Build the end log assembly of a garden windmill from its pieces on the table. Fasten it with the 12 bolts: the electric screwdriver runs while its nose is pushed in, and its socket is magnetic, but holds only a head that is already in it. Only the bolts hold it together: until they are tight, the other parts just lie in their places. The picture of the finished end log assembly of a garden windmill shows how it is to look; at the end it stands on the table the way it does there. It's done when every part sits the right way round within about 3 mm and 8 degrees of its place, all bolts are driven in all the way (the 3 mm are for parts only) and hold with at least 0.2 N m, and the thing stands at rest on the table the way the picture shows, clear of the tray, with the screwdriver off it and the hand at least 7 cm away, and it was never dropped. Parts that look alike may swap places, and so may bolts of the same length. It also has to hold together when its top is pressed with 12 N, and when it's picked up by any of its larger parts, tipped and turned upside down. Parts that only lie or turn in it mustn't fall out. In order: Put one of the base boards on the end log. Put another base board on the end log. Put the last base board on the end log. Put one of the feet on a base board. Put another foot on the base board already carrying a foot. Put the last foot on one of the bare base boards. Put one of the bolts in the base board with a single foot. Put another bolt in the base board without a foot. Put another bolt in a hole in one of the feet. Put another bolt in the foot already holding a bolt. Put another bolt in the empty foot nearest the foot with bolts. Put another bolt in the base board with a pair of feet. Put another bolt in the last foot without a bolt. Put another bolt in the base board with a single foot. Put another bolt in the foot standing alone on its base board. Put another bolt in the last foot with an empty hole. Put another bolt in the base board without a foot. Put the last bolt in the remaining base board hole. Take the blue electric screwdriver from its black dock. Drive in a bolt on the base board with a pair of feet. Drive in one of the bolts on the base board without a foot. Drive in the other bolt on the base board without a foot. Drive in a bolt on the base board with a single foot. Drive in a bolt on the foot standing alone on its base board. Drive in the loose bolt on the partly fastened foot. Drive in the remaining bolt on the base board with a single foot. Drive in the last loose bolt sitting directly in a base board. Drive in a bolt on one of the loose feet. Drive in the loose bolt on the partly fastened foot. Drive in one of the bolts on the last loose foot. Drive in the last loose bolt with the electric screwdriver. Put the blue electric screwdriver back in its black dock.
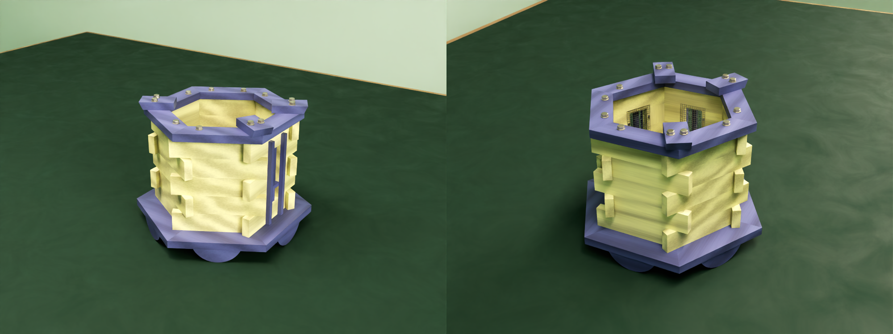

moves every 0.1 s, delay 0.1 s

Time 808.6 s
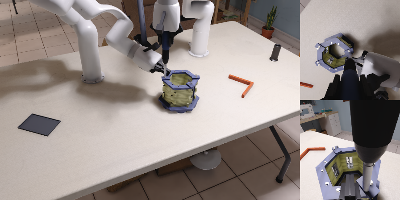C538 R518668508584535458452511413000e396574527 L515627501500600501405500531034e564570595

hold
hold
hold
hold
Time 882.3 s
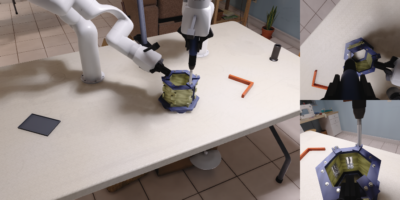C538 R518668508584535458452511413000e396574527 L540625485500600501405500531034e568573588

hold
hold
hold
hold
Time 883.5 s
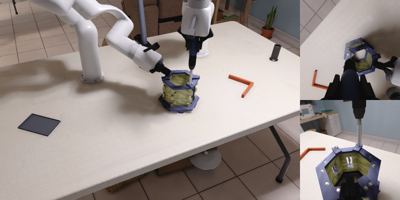C538 R518668508584535458452511413000e396574527 L540625485500600501405500531034e568573588

hold
hold
hold
hold
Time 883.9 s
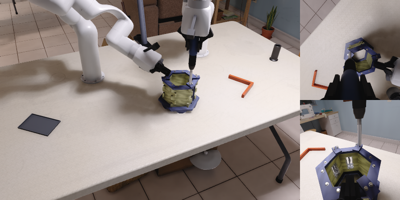C538 R518668508584535458452511413000e396574527 L540625485500600501405500531034e568573588

hold
hold
hold
hold
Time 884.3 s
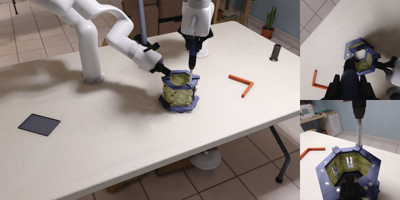C538 R518668508584535458452511413000e396574527 L540625485500600501405500531034e568573588

hold
hold
L501500500
hold
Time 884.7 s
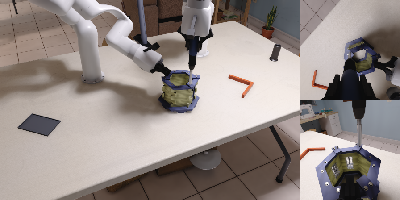C538 R518668508584535458452511413000e396574527 L540625485500600501405500531034e568573588

L502500500
hold
hold
hold
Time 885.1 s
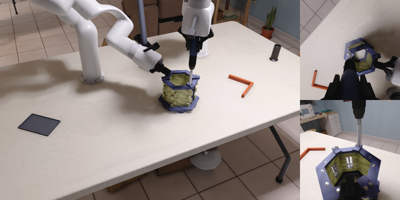C538 R518668508584535458452511413000e396574527 L541625485499600501405499531034e568573588

L499500500
hold
L498500499
hold
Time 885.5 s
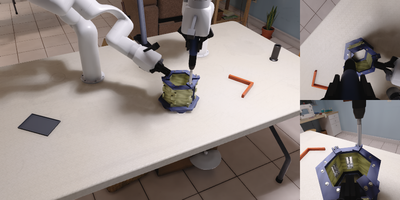C538 R518668508584535458452511413000e396574527 L541625485500600501405500531034e568573588

hold
hold
hold
hold
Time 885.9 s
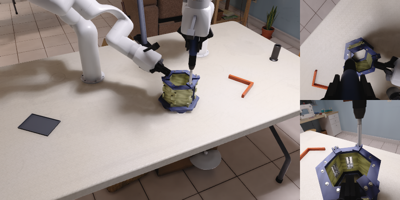C538 R518668508584535458452511413000e396574527 L540625485500600501405500531034e568573587

hold
hold
hold
hold
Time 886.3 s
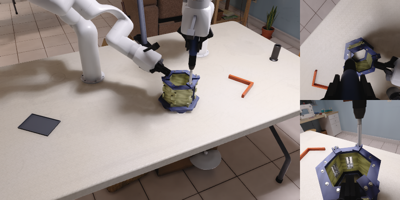C538 R518668508584535458452511413000e396574527 L540625485500600501405500531034e568573587

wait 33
L500500500
L500502500
L500504500
L500505500
L500506500
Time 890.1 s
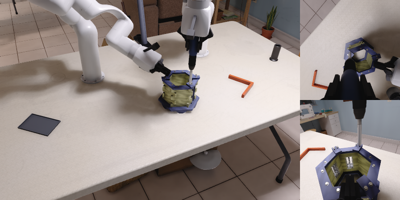C538 R518668508584535458452511413000e396574527 L540625485500600501405500531034e568573587

hold
L500506500
L500506500
L500506500
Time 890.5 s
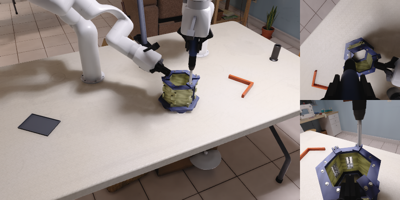C538 R518668508584535458452511413000e396574527 L540626485500600501405500531034e568573588

L500506500
L500507500
hold
hold
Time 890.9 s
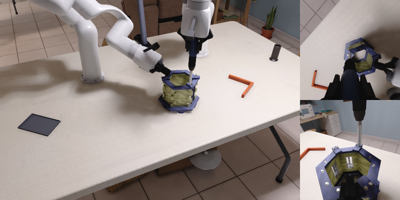C538 R518668508584535458452511413000e396574527 L540626485500600501405500531034e568573588

hold
hold
hold
hold
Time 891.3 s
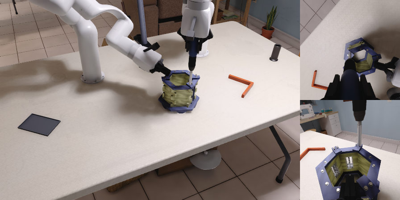C538 R518668508584535458452511413000e396574527 L540626485500600501405500531034e568573588

L500506500
L500507500
hold
hold
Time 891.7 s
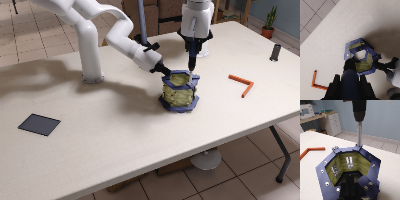C538 R518668508584535458452511413000e396574527 L540626485500600501405500531034e568573588

L500507500
hold
hold
L500507500
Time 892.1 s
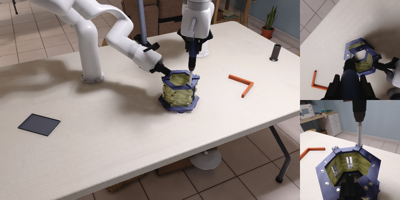C538 R518668508584535458452511413000e396574527 L540627485500600501405500531034e568573588

hold
L500507500
hold
L500507500
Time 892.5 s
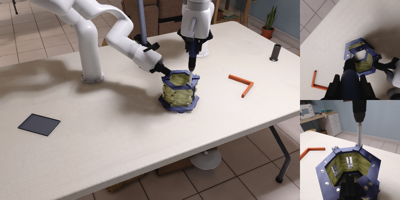C538 R518668508584535458452511413000e396574527 L540627485500600501405500531034e568573588

hold
L500507500
hold
L500508500
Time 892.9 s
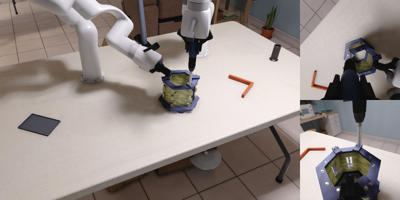C538 R518668508584535458452511413000e396574527 L540627485500600501405500531034e568573588

hold
hold
hold
hold
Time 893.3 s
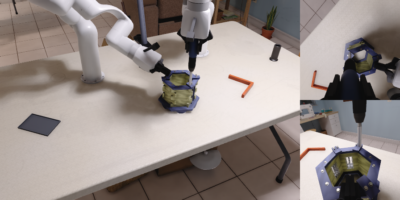C538 R518668508584535458452511413000e396574527 L540627485500600501405500531034e568573588

hold
hold
hold
hold
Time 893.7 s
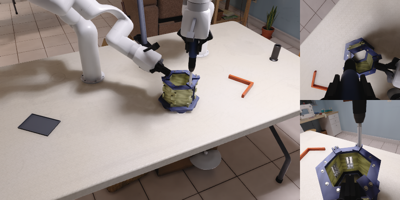C538 R518668508584535458452511413000e396574527 L540627485500600501405500531034e568573588

hold
hold
hold
hold
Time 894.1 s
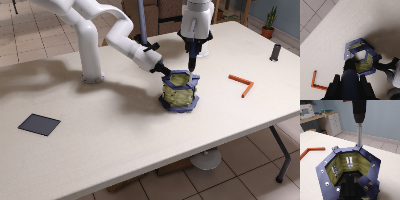C538 R518668508584535458452511413000e396574527 L540627485500600501405500531034e568573588

hold
L500505500
L500500500
L501495500
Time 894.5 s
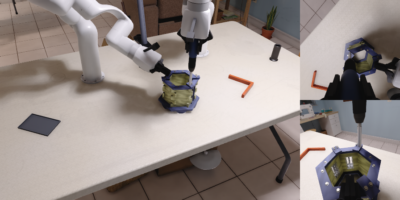C538 R518668508584535458452511413000e396574527 L540627485500600501405500531034e568573588

L501491501
L501487501
L502484502
L504488503
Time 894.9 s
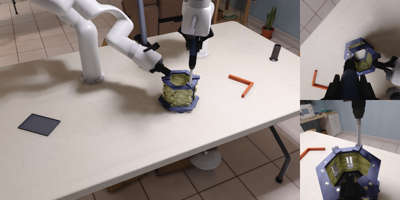C538 R518668508584535458452511413000e396574527 L541623486500600500405500531034e568573588

L505498504
L505501502
L503502501
L501502501
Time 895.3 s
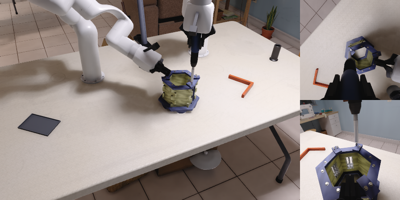C538 R518668508584535458452511413000e396574527 L542623487500600501405500531034e568572589

hold
L500499500
hold
hold
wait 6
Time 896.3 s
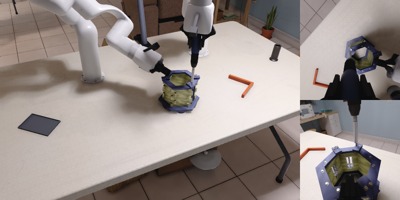C538 R518668508584535458452511413000e396574527 L543623487500600501405500531034e569572590

hold
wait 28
L501500499
hold
L501501499
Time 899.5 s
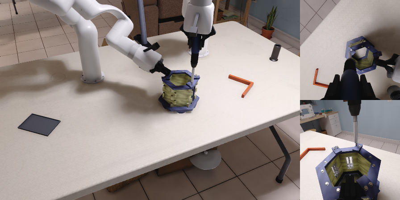C538 R518668508584535458452511413000e396574527 L543623487500600501405500531034e569572589

L500501500
hold
L500500500
L500500500
